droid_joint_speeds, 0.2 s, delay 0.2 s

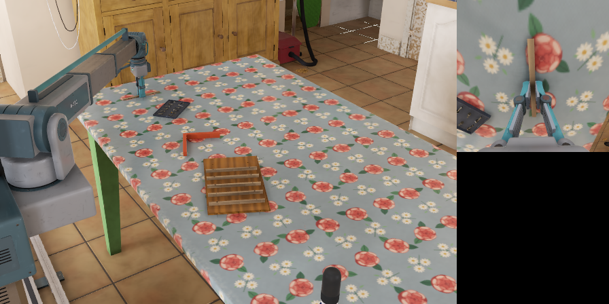R joints -52 84 243 245 0 -85 55, 631 747 15, 0 0 -100, 5 100 0, 9. Torso joints 605. Base. Camera -121 -1232 914, 44 75 -50, 86 -52 -2

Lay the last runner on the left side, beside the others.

[0.00, 0.06, -0.003, -0.003, 0.00, -0.06, 0.00, 0.94, 0.001, 0.000, 0.000, 0.00]
